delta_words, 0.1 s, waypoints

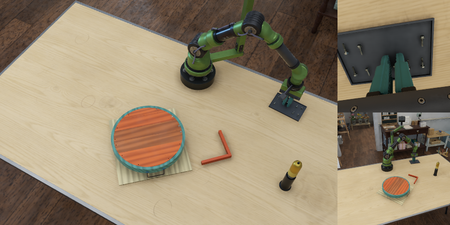R 537 1453 1046, 0 100 0, -85 0 53, 11. Camera 1468, 0 83 56, 100 1 0

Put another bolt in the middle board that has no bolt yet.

R up 1 tipaway 0 close 11
